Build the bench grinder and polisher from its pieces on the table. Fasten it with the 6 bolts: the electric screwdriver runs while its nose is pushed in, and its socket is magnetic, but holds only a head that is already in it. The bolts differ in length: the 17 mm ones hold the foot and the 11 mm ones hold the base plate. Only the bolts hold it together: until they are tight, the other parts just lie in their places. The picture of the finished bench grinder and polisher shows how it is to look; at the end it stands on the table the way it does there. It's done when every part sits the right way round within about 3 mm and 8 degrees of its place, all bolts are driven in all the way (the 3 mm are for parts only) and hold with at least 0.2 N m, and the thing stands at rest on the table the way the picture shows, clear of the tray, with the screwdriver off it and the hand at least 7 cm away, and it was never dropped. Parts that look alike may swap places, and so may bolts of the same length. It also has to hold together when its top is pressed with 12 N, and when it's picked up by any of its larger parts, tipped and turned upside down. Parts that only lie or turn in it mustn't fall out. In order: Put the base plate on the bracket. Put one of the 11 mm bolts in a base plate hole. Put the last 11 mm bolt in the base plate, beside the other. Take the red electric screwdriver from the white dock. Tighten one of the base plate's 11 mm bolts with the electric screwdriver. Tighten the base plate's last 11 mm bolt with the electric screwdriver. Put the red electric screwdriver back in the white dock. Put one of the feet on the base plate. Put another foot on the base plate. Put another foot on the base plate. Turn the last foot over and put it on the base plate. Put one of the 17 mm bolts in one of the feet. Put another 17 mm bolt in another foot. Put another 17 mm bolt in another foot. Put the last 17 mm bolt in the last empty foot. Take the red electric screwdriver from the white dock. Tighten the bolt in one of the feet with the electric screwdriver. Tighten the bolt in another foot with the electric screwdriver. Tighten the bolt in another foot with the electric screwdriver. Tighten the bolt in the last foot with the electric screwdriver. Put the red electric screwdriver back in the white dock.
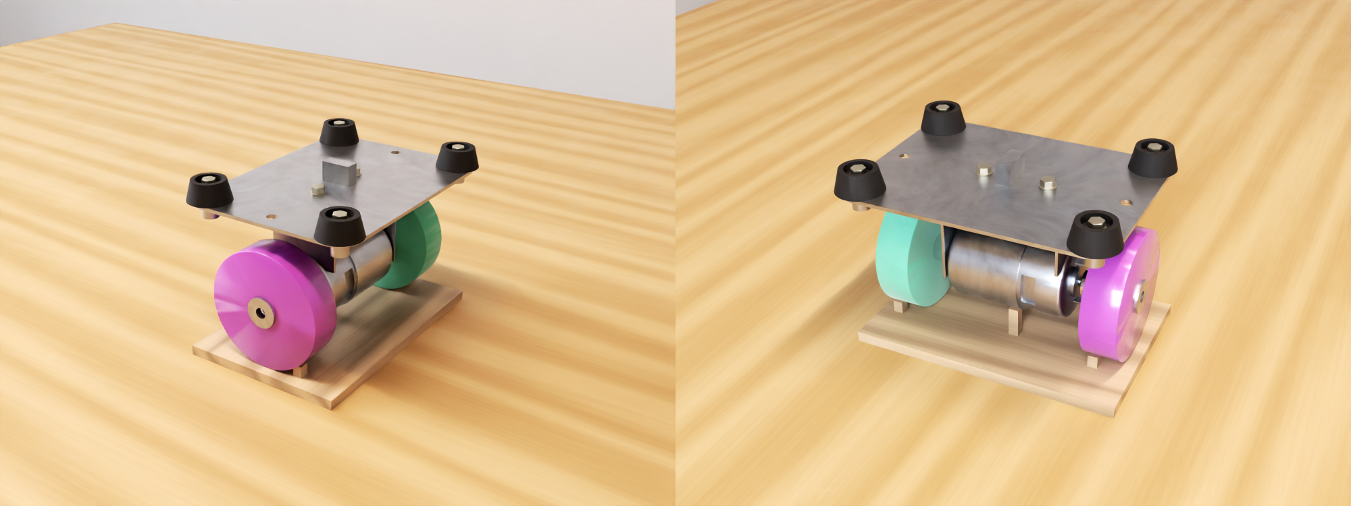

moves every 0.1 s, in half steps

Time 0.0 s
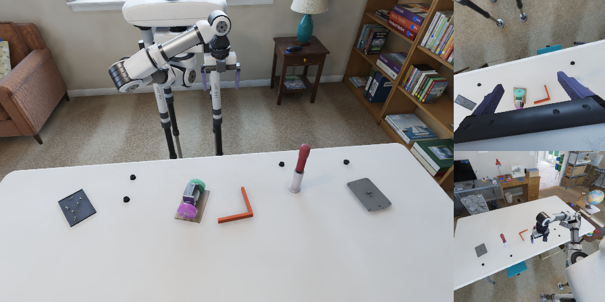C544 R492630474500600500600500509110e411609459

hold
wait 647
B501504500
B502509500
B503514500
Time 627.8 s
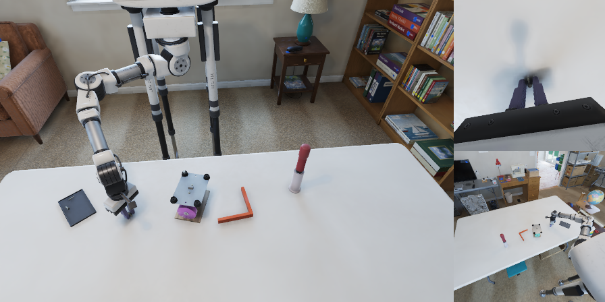C544 R406714388501600501451501413015e372623466

R500498500498500496500
R500498500496500494500
R502498500493500489500
R502496500489500481500
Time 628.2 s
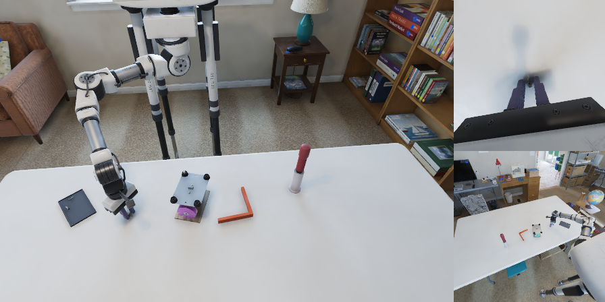C544 R406713388506600498451501413019e370624468

R502494500488500475500
R500494500486500473500
R500494500484502469500
R502494500482502467500
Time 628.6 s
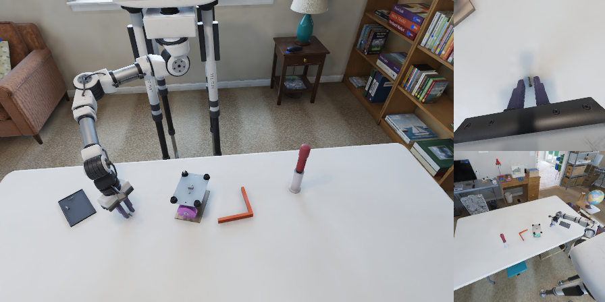C544 R406712388526596487451502413019e364631478

R502494500480500469500
R500496500482500469500
R500496498482500467500
R500498498482500467500
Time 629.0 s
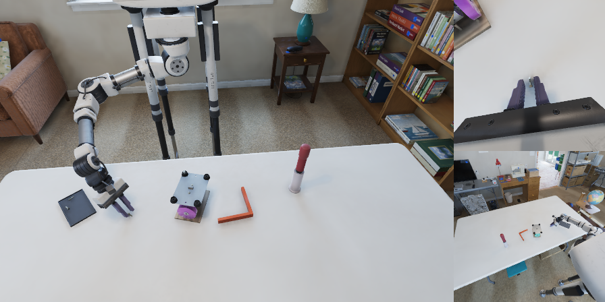C544 R407711388548584475451502413019e360642490

R498498500482502469500
R498496500482502469500
R498498502482500469500
R498500502482500469500
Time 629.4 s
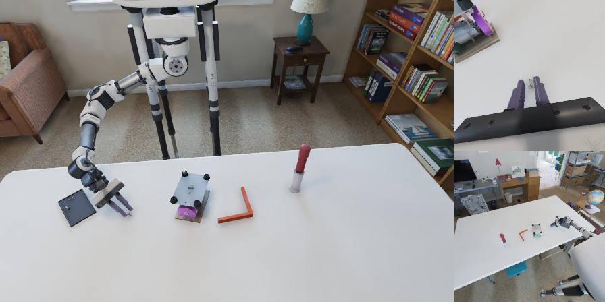C544 R406710388566567464451501413019e361657498

R498500502484502471500
R500500502486500477500
R498502500489500483500
R500502500493500487500
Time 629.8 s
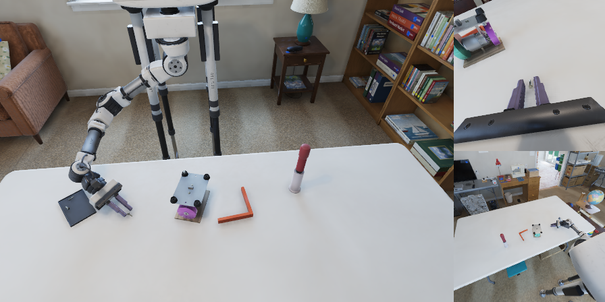C544 R406710389575551458451501413019e365668503

hold
R500502500498500498500
R500500500
hold
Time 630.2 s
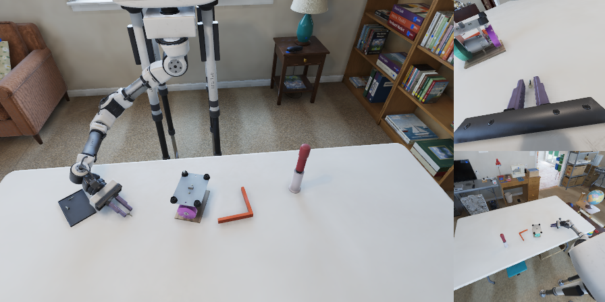C544 R406710389577546457451501413019e367670503

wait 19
R500500500500500500495
hold
R500502500
R500502500500500500506
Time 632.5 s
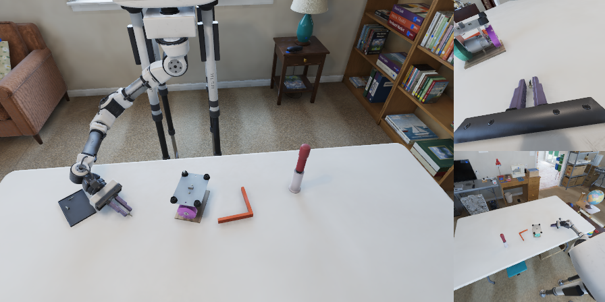C544 R406710389577546457451501413014e366670503

hold
R500502500
R502504500
R502504500
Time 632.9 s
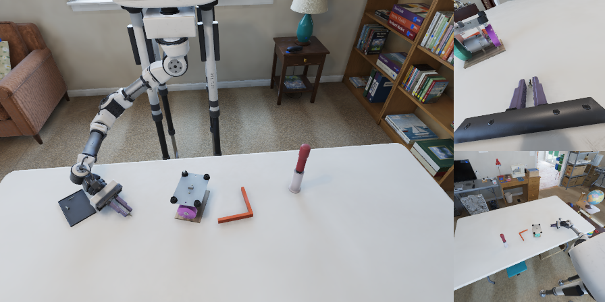C544 R406711389577546457451501413014e367670503

R500504500
R500504500
R500504500
hold
hold
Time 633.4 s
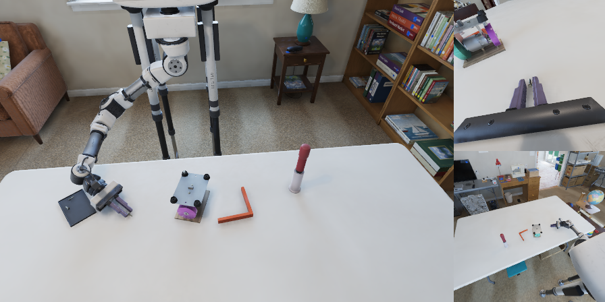C544 R406712389577546457451501413014e367670503

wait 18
R500502500502500500486
hold
hold
hold
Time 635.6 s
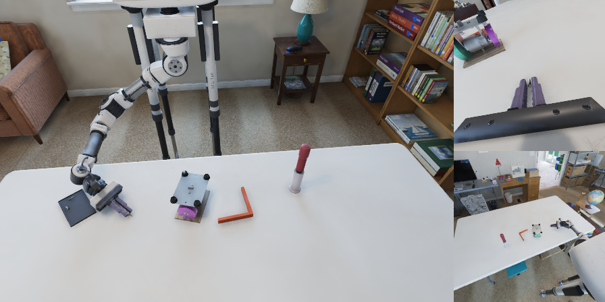C544 R406712389577546457451501413009e367670503

hold
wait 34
R502500500
R504496500
R508488497502500504500
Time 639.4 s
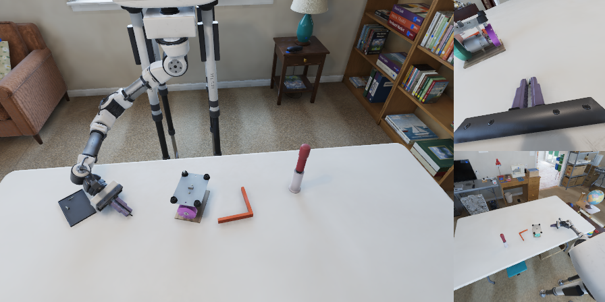C544 R406711389577547457451501413008e367670503

R515480489505500508500
R527476482509498515500
R540476475513498521500
R550476467514498527500
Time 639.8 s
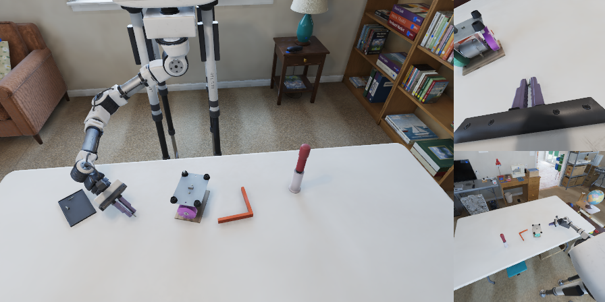C544 R413706384571560462451502413008e364661497

R556478466516498531500
R558478466518498533500
R558476470518498533500
R560476474518498533500
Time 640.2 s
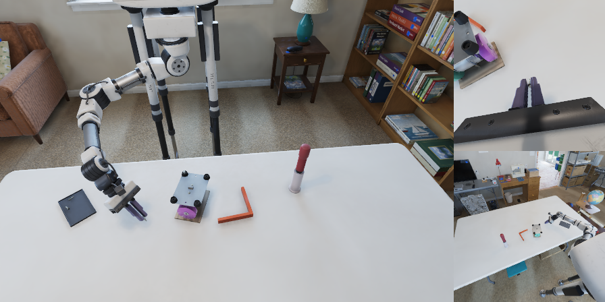C544 R426701377554579472453502412008e365643480

R562476478518498533500
R561476482518498533500
R561476490518498533500
R562474496518496533500
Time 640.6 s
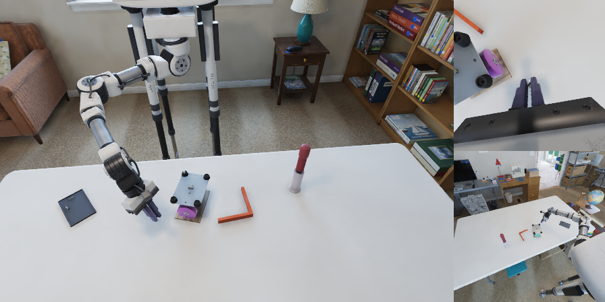C544 R440696374533593485454502411008e376625462

R564472502518496535500
R564472506518498535500
R563472512518498533500
R565472517518496533500
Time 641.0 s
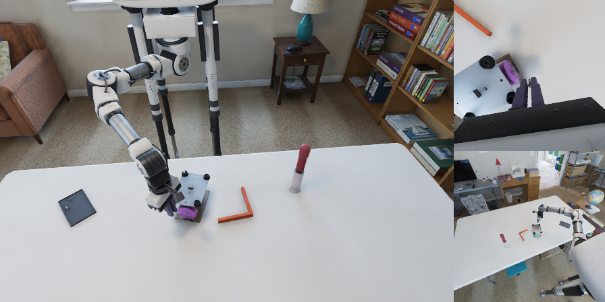C544 R453690376508600498455502411008e393613448

R565472521518496533500
R565472523516498533500
R560474524516498533500
R555478522514498529500
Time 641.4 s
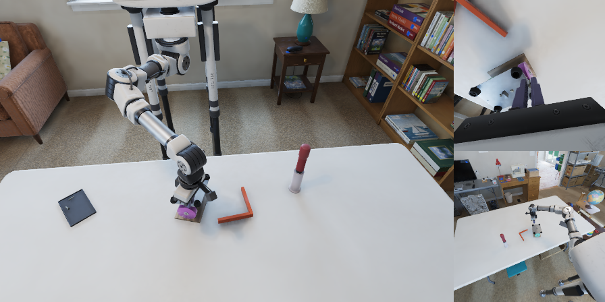C544 R467684381483598510457502410008e414607439

R545486519510498523500
R531492514507498517500
R517498509505498510500
R508502503
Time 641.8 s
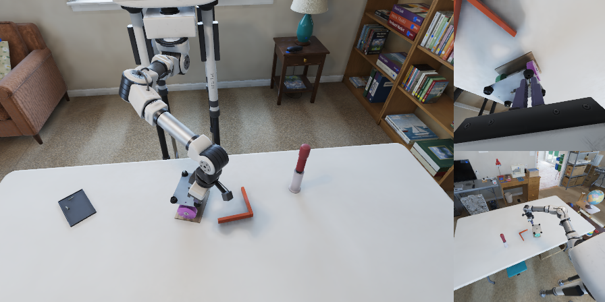C544 R473683383472595515457502410008e426606436

R504506500
hold
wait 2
R498500500
hold
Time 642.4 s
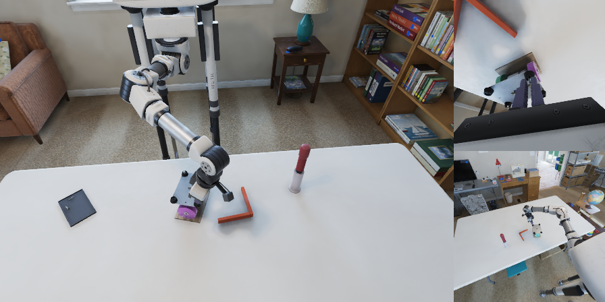C544 R473683383472595515458502410008e427607436

R500500500
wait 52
R498502500
R498504502
R498506502
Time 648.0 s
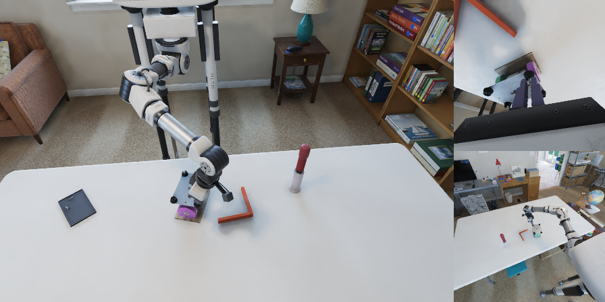C544 R473684383472595515458502410008e426607436

R500506500
R500506500
R500506500
hold
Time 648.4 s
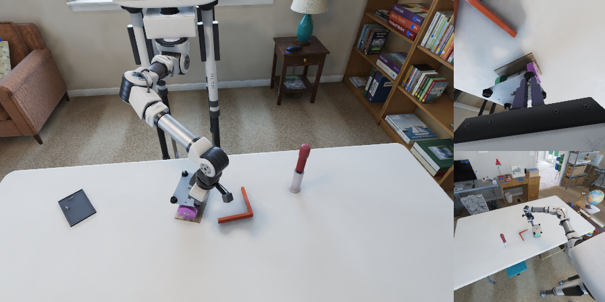C544 R473685383472595515458502409008e426608436

R500504500
hold
hold
R500502500
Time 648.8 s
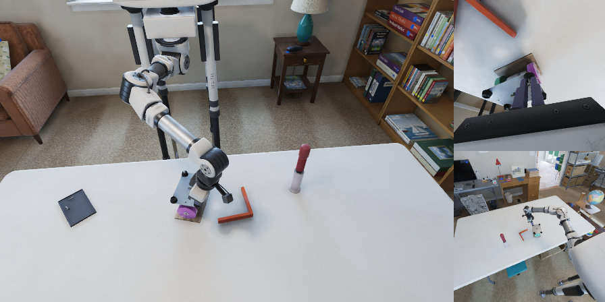C544 R473686383472595515458502409008e426608436

hold
hold
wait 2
R500502500
hold
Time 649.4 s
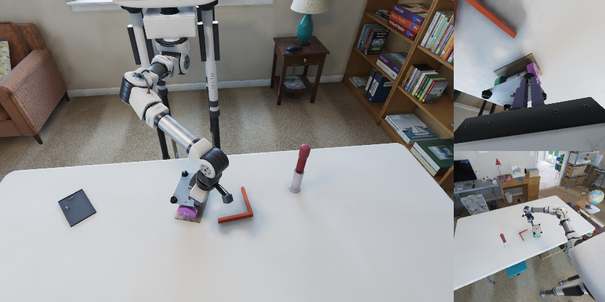C544 R473686383472595515458502410008e426608436

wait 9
R500502500
hold
R500504500
hold
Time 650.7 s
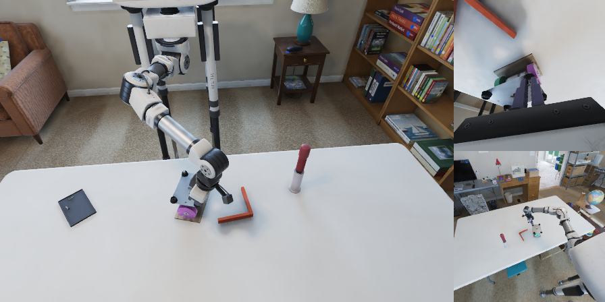C544 R473686383473595515458502409008e426608436

R502502500
R502502500
R500502500500500500514
R500502500500500500504
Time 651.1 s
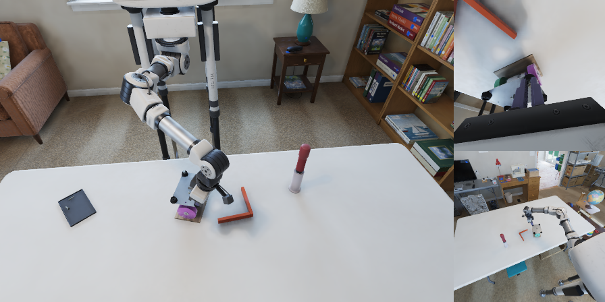C544 R473687383472595515458502409008e426609436

R500500500
hold
hold
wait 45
R500498500
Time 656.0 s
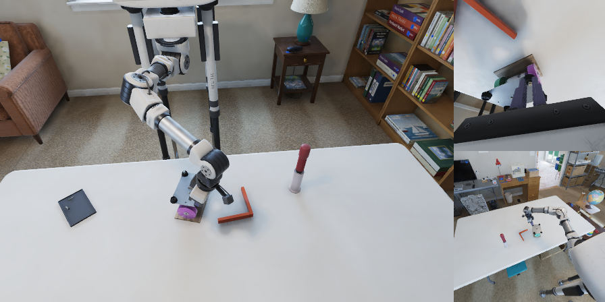C544 R473687383472595515458502409012e427609436

R498494500
R492488501500498500500
R484486503500494500500
R468484506498488498500
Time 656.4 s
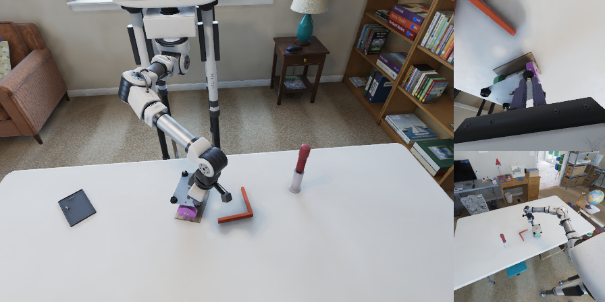C544 R471685384472595514459502409012e425607436

R447486508498482496500
R425492511498478496500
R413498512498472494500
R407502514498468494500
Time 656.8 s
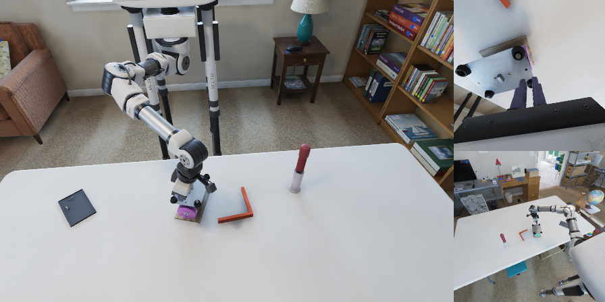C544 R456683386474596508475501403012e409602442

R403504515500468494512
R403506515501468492500
R403506515501468492500
R403508515500468494500
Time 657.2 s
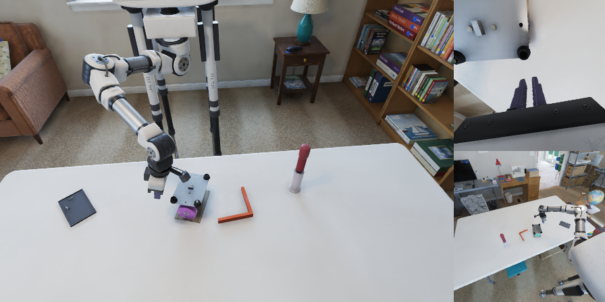C544 R438684389477597502497502400012e391600453

R405510515500468494500
R403514515501468492500
R403514515503468492500
R403514515502468494500
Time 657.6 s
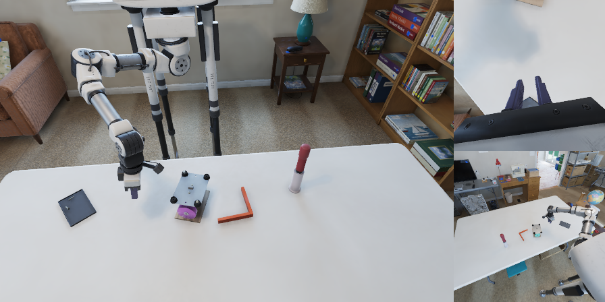C544 R414687393483599498524502403024e376601466

R405514515502468494500
R405518517502468494500
R405520515502468494500
R405522515502468494500
